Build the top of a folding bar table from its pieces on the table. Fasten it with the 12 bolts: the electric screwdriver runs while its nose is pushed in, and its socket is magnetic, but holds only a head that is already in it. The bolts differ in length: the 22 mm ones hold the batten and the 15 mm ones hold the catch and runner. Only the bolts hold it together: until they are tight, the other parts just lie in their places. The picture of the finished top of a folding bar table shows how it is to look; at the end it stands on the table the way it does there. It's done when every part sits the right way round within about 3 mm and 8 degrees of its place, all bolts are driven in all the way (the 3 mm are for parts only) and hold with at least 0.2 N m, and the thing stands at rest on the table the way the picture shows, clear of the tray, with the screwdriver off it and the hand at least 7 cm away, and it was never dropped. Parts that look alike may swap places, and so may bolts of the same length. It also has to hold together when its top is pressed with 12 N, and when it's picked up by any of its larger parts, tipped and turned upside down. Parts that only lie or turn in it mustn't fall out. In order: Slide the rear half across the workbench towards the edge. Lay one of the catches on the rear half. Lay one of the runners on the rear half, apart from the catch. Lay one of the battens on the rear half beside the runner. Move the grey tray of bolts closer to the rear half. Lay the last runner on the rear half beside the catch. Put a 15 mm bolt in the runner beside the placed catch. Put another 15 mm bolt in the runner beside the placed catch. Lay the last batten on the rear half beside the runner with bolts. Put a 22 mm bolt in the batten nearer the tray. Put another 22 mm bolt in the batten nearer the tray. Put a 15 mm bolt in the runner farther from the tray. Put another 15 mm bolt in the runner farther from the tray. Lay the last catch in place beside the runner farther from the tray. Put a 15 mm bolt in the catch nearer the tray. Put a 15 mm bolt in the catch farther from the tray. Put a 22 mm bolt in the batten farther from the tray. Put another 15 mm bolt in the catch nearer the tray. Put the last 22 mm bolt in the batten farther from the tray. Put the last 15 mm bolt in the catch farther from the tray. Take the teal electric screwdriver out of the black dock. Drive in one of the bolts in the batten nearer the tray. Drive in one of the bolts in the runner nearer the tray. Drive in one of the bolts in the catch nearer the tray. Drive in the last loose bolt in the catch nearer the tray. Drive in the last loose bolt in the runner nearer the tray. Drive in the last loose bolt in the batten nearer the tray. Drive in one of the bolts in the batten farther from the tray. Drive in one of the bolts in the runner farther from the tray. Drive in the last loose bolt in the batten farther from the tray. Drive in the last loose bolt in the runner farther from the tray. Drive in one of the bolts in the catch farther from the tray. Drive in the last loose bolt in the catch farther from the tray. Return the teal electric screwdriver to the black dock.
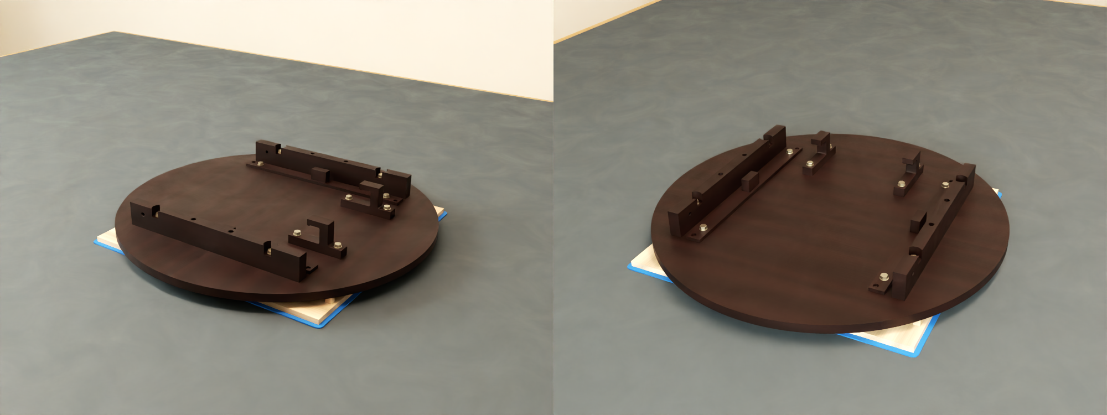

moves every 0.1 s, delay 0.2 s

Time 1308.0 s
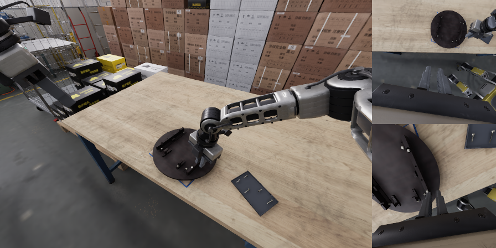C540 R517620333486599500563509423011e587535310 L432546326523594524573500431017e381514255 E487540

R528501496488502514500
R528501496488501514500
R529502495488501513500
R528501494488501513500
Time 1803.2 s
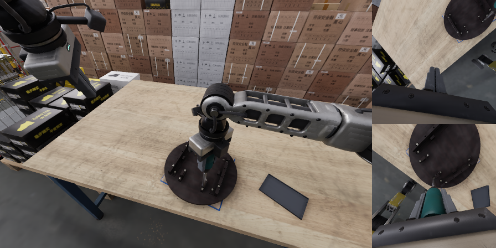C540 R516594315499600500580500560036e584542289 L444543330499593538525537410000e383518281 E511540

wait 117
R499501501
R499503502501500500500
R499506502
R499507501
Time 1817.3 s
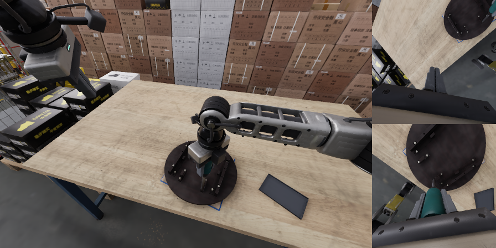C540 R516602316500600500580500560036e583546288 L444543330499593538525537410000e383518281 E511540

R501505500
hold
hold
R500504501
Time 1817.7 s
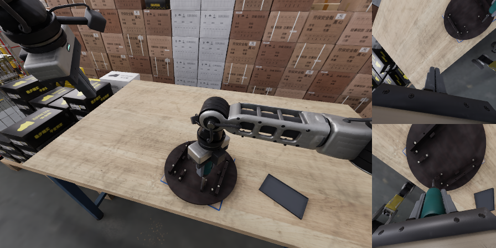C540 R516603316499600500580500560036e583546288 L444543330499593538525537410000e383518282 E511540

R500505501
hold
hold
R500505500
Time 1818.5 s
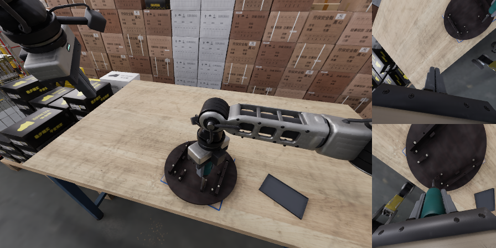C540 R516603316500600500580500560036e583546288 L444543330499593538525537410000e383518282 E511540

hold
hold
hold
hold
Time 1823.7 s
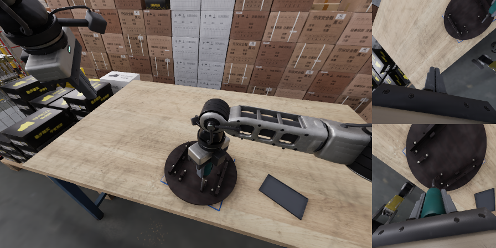C540 R516602316499600501580500560036e583548288 L444544330499593537525536410000e383518281 E511540

R504483499
R509484499
R516487498
R519493498
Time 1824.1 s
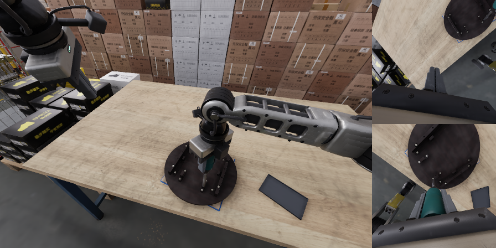C540 R518595316499600501580500560036e585544288 L444544330499593538525537410000e383518281 E511540

R517499499
R512503500
R507504501
hold
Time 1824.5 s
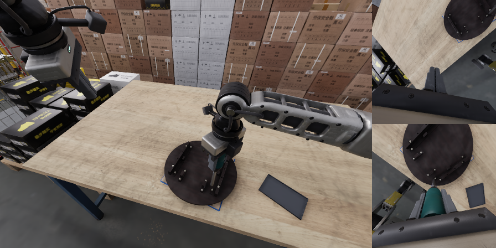C540 R525594315499600501580500560036e591544285 L444544330499593538525537410000e383518281 E511540

hold
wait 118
R500500500
R499502500
R499506501
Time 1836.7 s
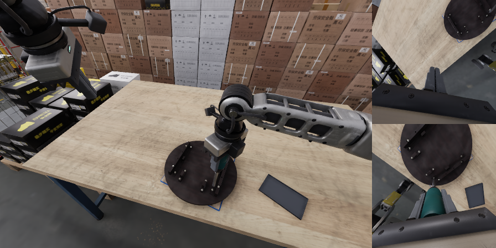C540 R526595315500600501580500560036e591544284 L444544330499593538525537410000e383518281 E511540

R499511501
R499514500
R500511500
R500507500
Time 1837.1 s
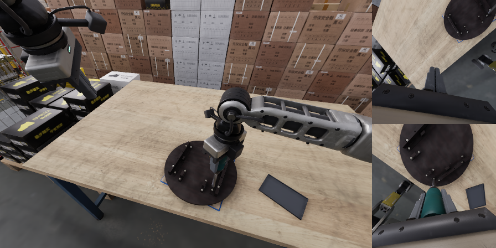C540 R525599316500600501580500560036e591546284 L444544330499593538525537410000e383518281 E511540

R500505500
R500505500
R500504500
R500503500
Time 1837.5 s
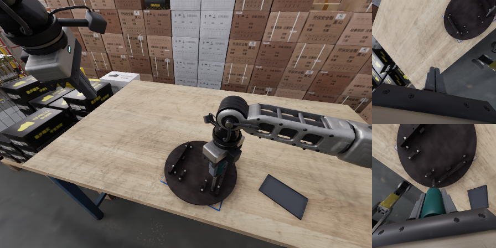C540 R525602316500600501580500560036e591548284 L444544330499593538525537410000e383518281 E511540

R500502500500500500500
R500503500
R499503500
R500504500
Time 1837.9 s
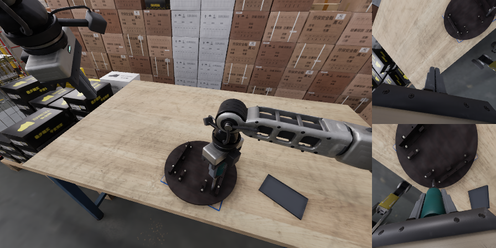C540 R525604316500600501580500560036e591548284 L444544330499593538525537410000e383518281 E511540

R500504500
R500504500
R500505500
hold
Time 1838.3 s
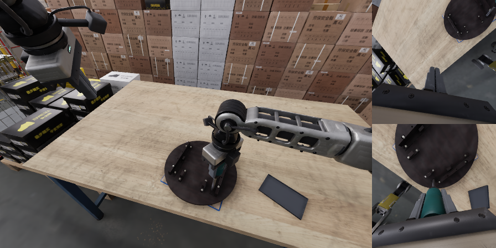C540 R525604316500600501580500560036e590549284 L444544330499593538525537410000e383518281 E511540

hold
R500504500
hold
R500505500
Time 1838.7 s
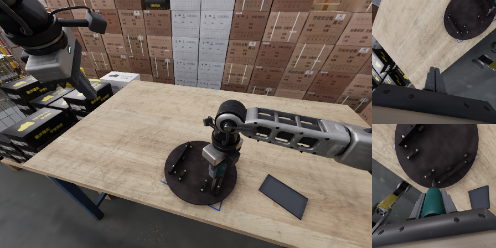C540 R525605316500600500580500560036e590549284 L444544330499593538525537410000e383518281 E511540

hold
hold
hold
R500505500
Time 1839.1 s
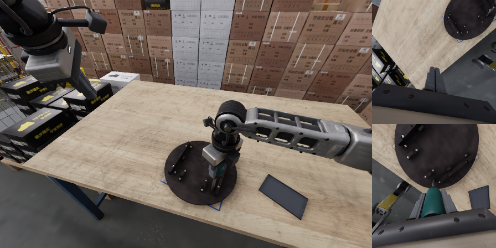C540 R525605316500600500580500560036e590549284 L444544330499593538525537410000e383518281 E511540

hold
hold
hold
R500505500
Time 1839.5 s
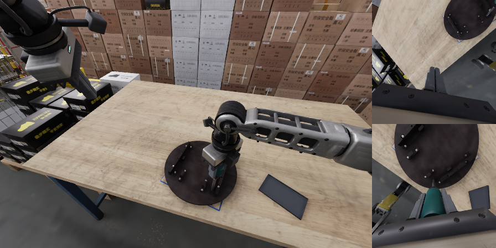C540 R525605316500600500580500560036e590549284 L444544330499593538525537410000e383518281 E511540

hold
hold
R500505500
hold
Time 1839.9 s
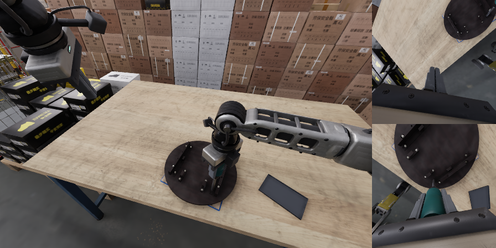C540 R525605316500600500580500560036e590549284 L444544330499593538525537410000e383518281 E511540

hold
R500505500
hold
R500505500
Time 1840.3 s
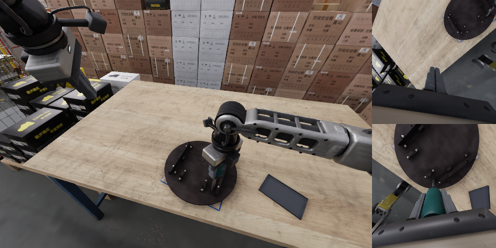C540 R525605316500600500580500560036e590549284 L444544330499593538525537410000e383518281 E511540

R500506500
hold
hold
R500505500
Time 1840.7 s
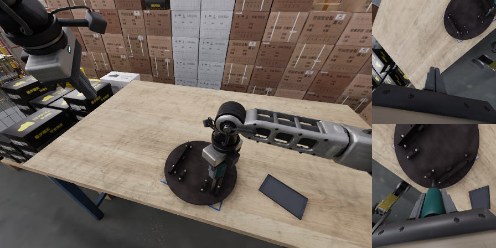C540 R525606316500600500580500560036e590549284 L444544330499593538525537410000e383518281 E511540

hold
hold
R500505500
hold
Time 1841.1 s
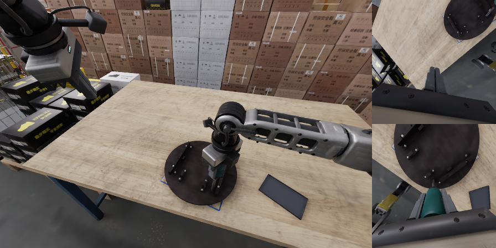C540 R525606316500600500580500560036e590549284 L444544330499593538525537410000e383518281 E511540

R500506500
hold
hold
R500505500
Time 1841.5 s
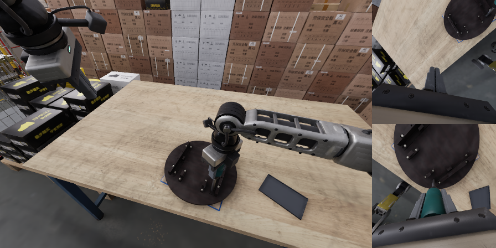C540 R525606316500600500580500560036e590549284 L444544330499593538525537410000e383518281 E511540

hold
hold
R500505500
hold
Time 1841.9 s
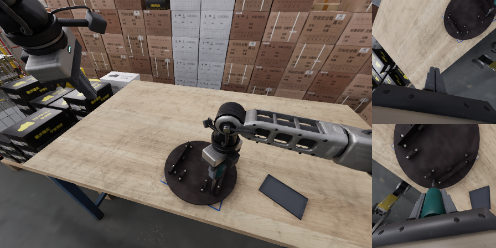C540 R525606316500600500580500560036e590549284 L444544330499593538525537410000e383518281 E511540

R500506500
hold
hold
hold
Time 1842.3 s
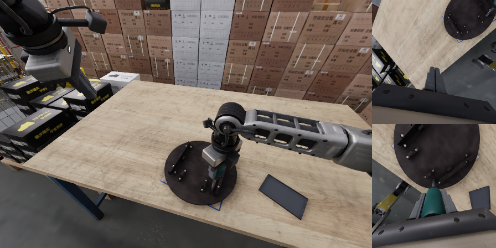C540 R525606316500600500579500561036e590550284 L444544330499593538525537410000e383518281 E511540

hold
hold
hold
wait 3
Re499514496
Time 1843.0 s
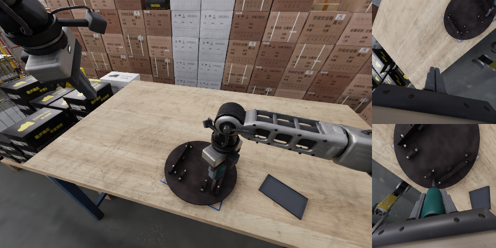C540 R525606316500600500580500560036e590550284 L444544330499593538525537410000e383518281 E511540

hold
hold
hold
hold
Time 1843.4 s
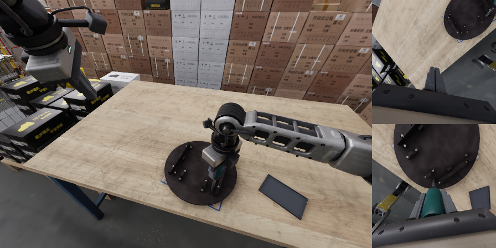C540 R525606316500600500580500560036e590553283 L444544330499593538525537410000e383518281 E511540

hold
hold
hold
hold
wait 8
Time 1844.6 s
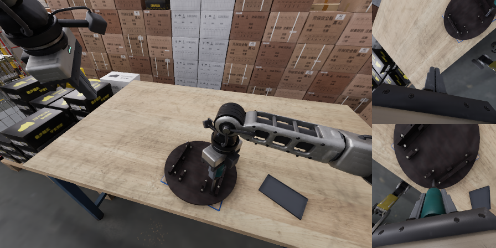C540 R525606316500600500580500560036e590553283 L444544330499593538525537410000e383518281 E511540

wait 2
R500504500
R500502500
R500498500
R500493500
R500488499
R500480499
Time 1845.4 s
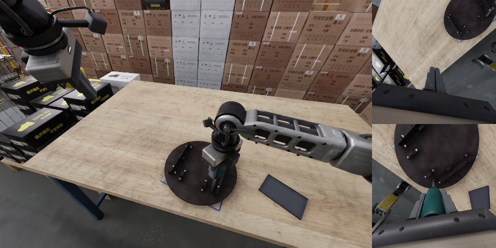C540 R525605316500600501580500560036e590552283 L444544330499593538525537410000e383518281 E511540

R502479499
R506480500
R510483500
R514489500
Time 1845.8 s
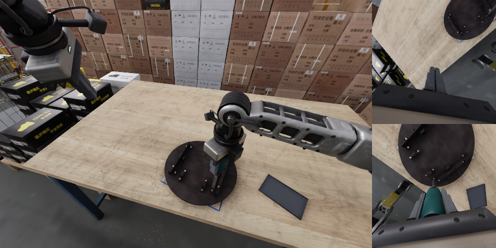C540 R527597315500600501580500560036e592548283 L444544330499593538525537410000e383518281 E511540

R513496501
R508501501
R504503501
hold
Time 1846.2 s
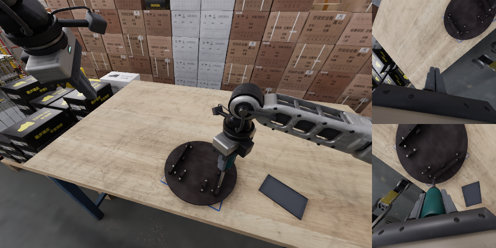C540 R531595316500600501580500560036e595547281 L444544330499593538525537410000e383518281 E511540

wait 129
R499499500
R498502502
R497505504
R498505504
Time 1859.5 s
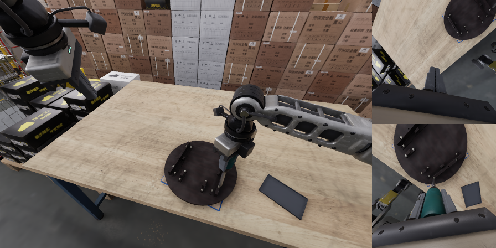C540 R532595316500600501580500560036e595547281 L444544330499593538525537410000e383518281 E511540

R499504502
R500503500
R500503499
R500503499
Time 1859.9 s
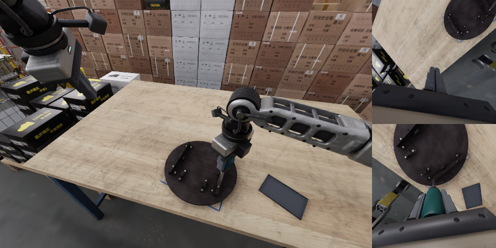C540 R531598317500600501580500560036e594548282 L444544330499593538525537410000e383518281 E511540

R500503500
R500503500
R500503500
R500503500
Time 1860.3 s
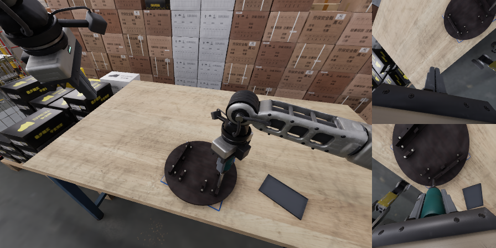C540 R531600317500600501580500560036e594549281 L444544330499593538525537410000e383518281 E511540

R500503500
R500504500
R500505500
hold
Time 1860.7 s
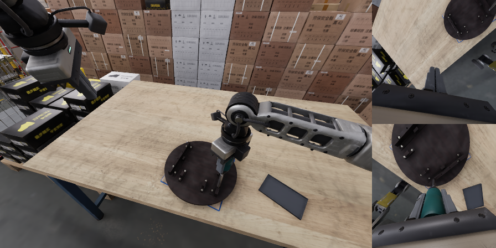C540 R531600317500600501580500560036e594550282 L444544330499593538525537410000e383518281 E511540

R500504500
R500505499
hold
R499505499
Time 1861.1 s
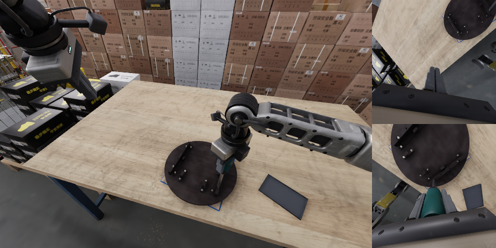C540 R531601317501600502580499560036e594550282 L444544330499593538525537410000e383518281 E511540

hold
R499505500
R500505500
hold
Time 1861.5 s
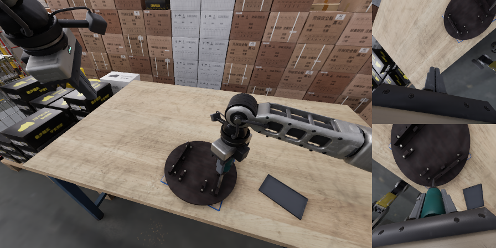C540 R531601317500600501580500560036e594550282 L444544330499593538525537410000e383518281 E511540

R500505500
hold
hold
R500505500
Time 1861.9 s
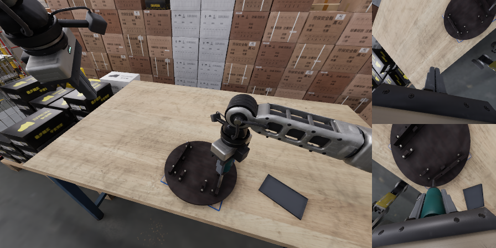C540 R531602317500600501580500560036e594550282 L444544330499593538525537410000e383518281 E511540

hold
R500505500
R500505500
hold
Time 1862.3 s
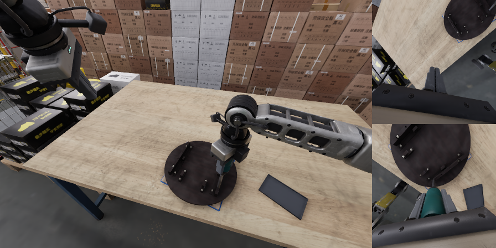C540 R531602317500600501580500560036e594550282 L444544330499593538525537410000e383518281 E511540

R500505500
hold
R500505500
hold
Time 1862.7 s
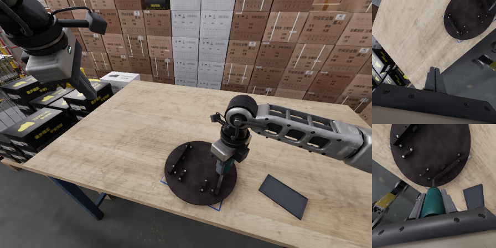C540 R531602317500600501580500560036e594550282 L444544330499593538525537410000e383518281 E511540

R500505500
R500505500500500501500
hold
R500505500
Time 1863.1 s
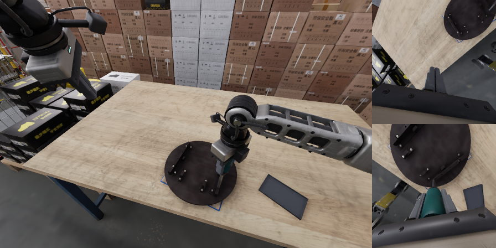C540 R531602317500600501580500560036e594550282 L444544330499593538525537410000e383518281 E511540

hold
hold
R500506500
hold
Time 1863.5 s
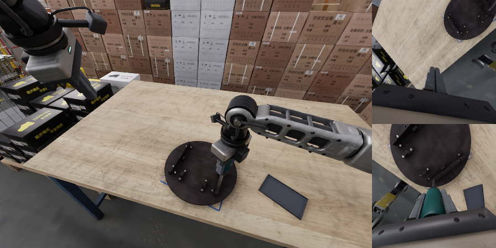C540 R531602317500600500580500560036e594550281 L444544330499593538525537410000e383518281 E511540

hold
hold
hold
hold
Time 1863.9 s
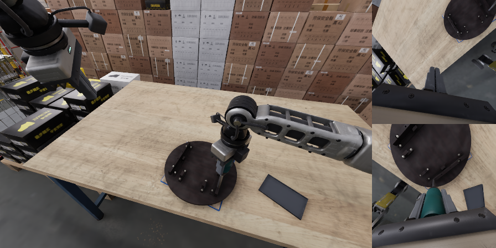C540 R531603317500600500580500560036e594551281 L444544330499593538525537410000e383518281 E511540

hold
hold
hold
hold
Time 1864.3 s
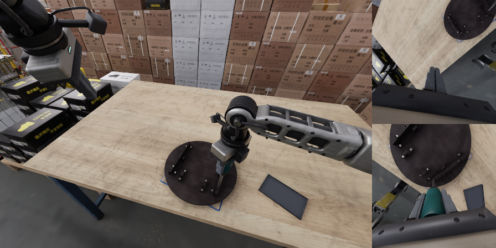C540 R531603317500600500580500560036e594551281 L444544330499593538525537410000e383518281 E511540

R500505499
hold
R500506500
hold
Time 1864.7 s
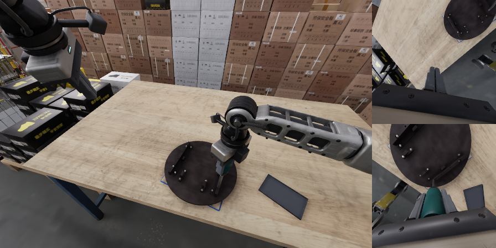C540 R531603317500600501580500560036e594551281 L444544330499593538525537410000e383518281 E511540

hold
hold
hold
hold
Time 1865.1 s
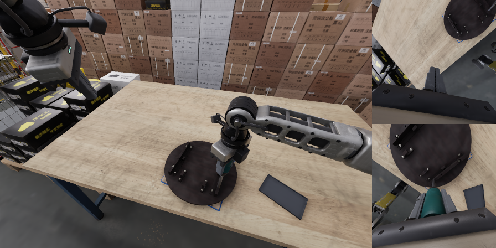C540 R531603317500600500580500560036e594551281 L444544330499593538525537410000e383518281 E511540

R499506499
hold
hold
hold
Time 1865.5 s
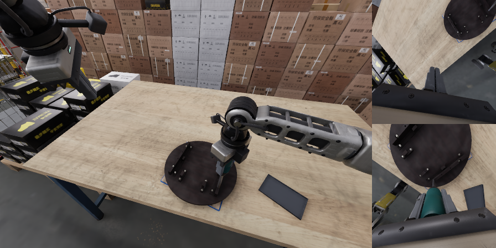C540 R531603317500600501580500560036e594551281 L444544330499593538525537410000e383518281 E511540

R500505500
Re500509498
hold
hold
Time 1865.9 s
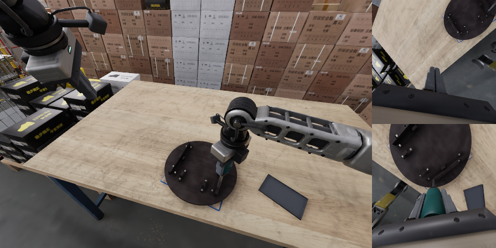C540 R531603317500600501580500561036e594552281 L444544330499593538525537410000e383519281 E511540

hold
hold
hold
hold
